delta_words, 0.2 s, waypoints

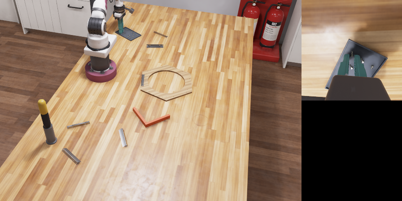R -168 1090 1900, 3 100 -1, 37 0 93, 10. Camera 1107, 1 66 75, 100 -2 0

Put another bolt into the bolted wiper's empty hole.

R close 10
